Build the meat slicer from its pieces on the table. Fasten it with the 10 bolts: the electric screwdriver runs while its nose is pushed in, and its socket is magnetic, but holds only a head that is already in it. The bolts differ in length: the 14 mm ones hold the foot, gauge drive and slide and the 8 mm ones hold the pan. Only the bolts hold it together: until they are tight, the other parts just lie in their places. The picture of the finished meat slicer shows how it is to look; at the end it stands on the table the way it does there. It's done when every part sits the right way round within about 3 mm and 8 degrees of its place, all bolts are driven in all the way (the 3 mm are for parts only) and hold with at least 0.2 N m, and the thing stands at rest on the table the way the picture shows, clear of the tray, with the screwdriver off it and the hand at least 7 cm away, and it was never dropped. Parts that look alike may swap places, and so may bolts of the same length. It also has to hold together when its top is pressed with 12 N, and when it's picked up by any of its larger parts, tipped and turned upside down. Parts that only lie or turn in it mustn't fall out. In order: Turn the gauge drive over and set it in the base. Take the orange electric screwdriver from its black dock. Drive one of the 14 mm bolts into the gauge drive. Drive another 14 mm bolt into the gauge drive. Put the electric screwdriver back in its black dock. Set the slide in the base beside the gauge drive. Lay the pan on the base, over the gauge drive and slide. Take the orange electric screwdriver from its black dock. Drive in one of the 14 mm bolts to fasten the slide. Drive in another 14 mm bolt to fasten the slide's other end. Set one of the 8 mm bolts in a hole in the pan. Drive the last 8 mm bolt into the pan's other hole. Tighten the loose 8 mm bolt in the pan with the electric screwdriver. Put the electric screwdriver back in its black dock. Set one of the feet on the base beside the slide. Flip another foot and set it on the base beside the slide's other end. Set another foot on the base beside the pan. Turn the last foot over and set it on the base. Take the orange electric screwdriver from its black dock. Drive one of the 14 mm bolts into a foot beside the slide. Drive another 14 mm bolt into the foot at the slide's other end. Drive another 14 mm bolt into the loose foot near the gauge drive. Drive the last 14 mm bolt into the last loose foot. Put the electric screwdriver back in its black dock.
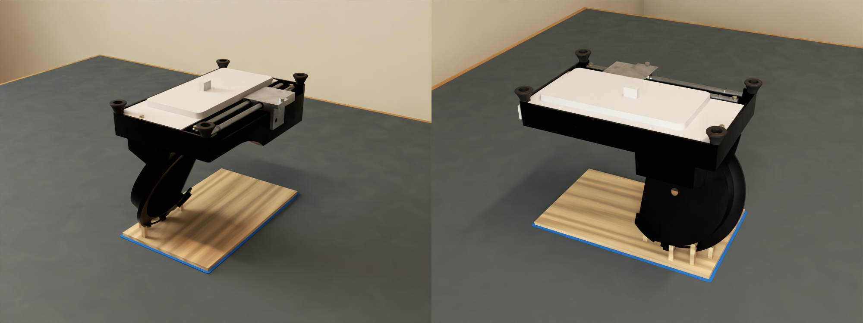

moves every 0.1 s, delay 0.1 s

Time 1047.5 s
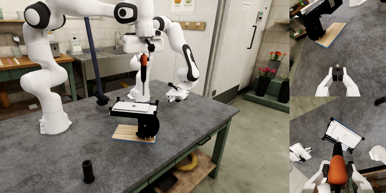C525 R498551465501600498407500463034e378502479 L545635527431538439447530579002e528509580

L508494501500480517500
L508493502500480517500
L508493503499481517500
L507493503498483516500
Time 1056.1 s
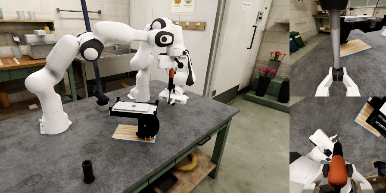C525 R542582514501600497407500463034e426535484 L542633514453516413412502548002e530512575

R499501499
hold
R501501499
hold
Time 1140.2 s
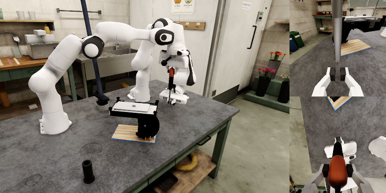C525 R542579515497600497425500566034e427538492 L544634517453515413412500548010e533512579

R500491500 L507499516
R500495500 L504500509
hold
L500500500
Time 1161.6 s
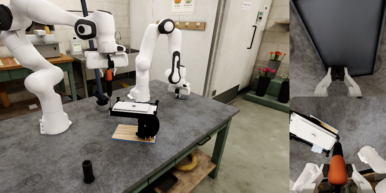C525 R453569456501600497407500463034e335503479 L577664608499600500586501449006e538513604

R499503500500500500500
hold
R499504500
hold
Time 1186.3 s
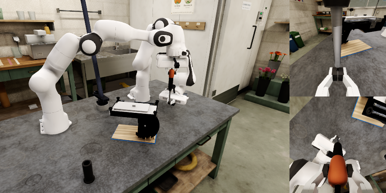C525 R542582514500600496400500491034e424534492 L542634514453515413412501548002e534512581

R500501499500513500500
R500500500500513500500
R500500501500513500500
R500500501500514500500
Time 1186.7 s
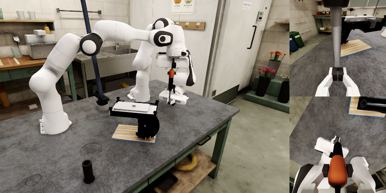C525 R542582514499600496401500511034e425535493 L542634514453515413412501548002e534512581

R500500500500514500500
R500500500500513500500
R500501501500513500500
R500501501500513500500
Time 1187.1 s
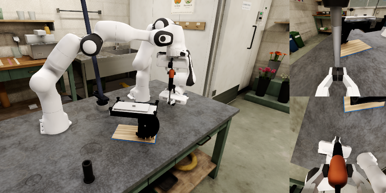C525 R542582514499600496405500532034e425536493 L542634514453515413412501548002e534512581

R499501500500513499500
R499501500501513499500
R500500500501513500500
R501500501500513500500
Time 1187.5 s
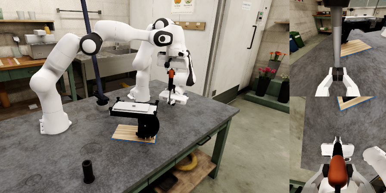C525 R542582514498600497413500550034e425535494 L542634514453515413412501548002e534513581

R501500501500513500500
R501500500500513500500
R501500500500513500500
R500500500500513500500
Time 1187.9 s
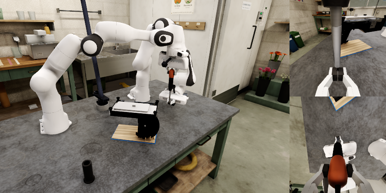C525 R542582514497600497425500566034e426537494 L542634514453515413412501548002e534512581

R500500501500512500500
R500501501500504500500
R500502501500495500500
R499502500501492500500
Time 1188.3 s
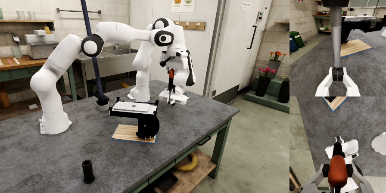C525 R542582515497600497429500571034e426537494 L542634514453515413412501548002e534513581

R499501499501493500500
R499501500500496500500
R500501501500498500500
R500500500
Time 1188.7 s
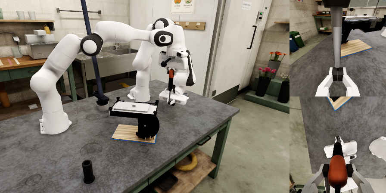C525 R542582515498600497425500566034e425536494 L542634514453515413412501548001e534513581

R500499499
hold
hold
hold
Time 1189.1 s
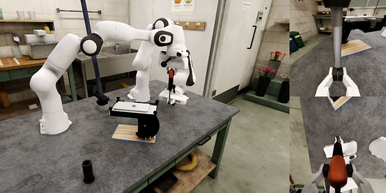C525 R542582514498600497425500566034e425536494 L542634514453515413412501548002e534512581

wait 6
R500499500
R500497500
R500494500
R500490500
R500489499
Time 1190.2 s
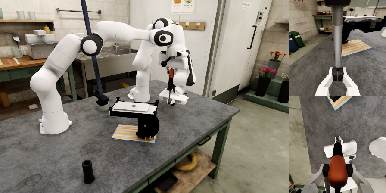C525 R542581514498600497425500566034e425536494 L542634514453515413412501548002e534512581

R500491500
R500494500
hold
hold
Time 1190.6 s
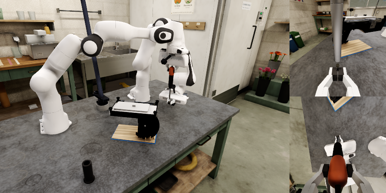C525 R542578514498600497425500566034e426537494 L542634514453515413412501548002e534512581

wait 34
R500501500
R500504499
R499507499
R499508499
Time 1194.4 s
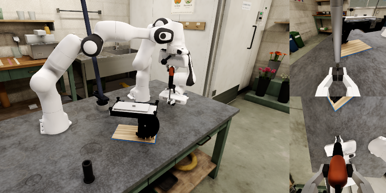C525 R542579514498600497425500566034e425536494 L542634514453515413412501548002e534512581

R499506500
R500503501
R500501501
hold
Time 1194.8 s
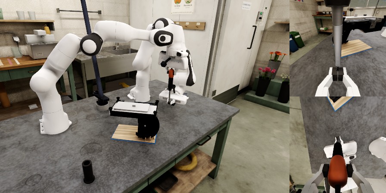C525 R542582514498600497425500566034e425535494 L542634514453515413412501548002e534512581

R500500500
R501500500
R501500501
hold
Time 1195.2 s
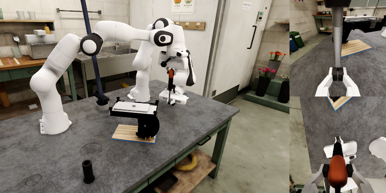C525 R542582514498600497425500566034e425536494 L542634514453515413412501548002e534512581

R499500500
hold
R499499498
hold
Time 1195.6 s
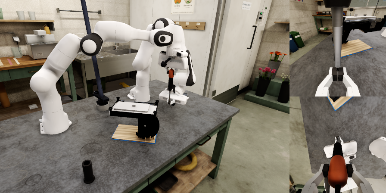C525 R542582514498600497425500566034e425535494 L542634514453515413412501548002e534512581

R501499499
R502499500
R501499500
R500499500
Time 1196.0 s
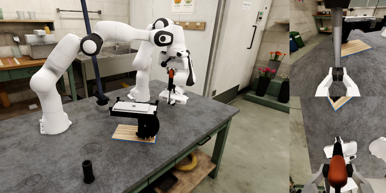C525 R542582514497600497425500566034e425536494 L542634514453515413412501548002e534512581

hold
hold
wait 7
R500499500500498499500
R500499500500492499500
